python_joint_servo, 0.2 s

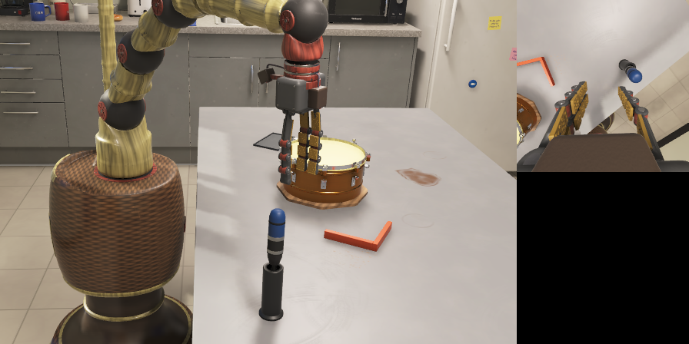R joints 56 35 7 51 0 87 -14, 438 -606 273, 1 0 -100, -67 -74 -1, 60. Torso joints 41. Base. Camera 264 -1623 694, 9 92 -39, 100 -8 3
arm.servo_j([0.982, 0.618, 0.114, 0.887, 0.007, 1.519, -0.244])
arm.gripper.move(0.060)
torso.move(0.041)
base.move(0.000, 0.000, 0.000)

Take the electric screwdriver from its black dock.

arm.servo_j([1.041, 0.696, 0.083, 0.802, 0.007, 1.551, -0.390])
